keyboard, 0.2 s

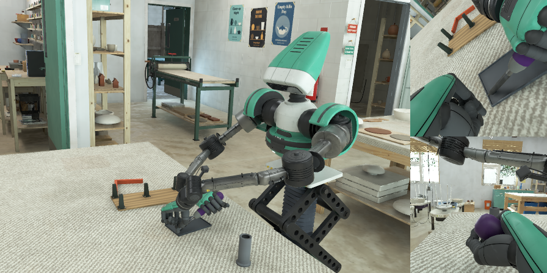R 107 622 1288, 74 62 -25, 15 -51 -85, 0, tips 36 63 103, 20 35 71, 6 36 68, -9 33 63, -22 32 60. L -63 650 1193, 0 100 -1, 61 -1 -79, 0, tips 21 -44 81, 17 -48 125, 6 -43 74, -10 -40 66, -22 -39 60. Base. Camera 686, 1 25 97, 100 -5 0

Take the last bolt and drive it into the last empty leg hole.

R> d2 f6 w1 k1 j1 little 1 0 0
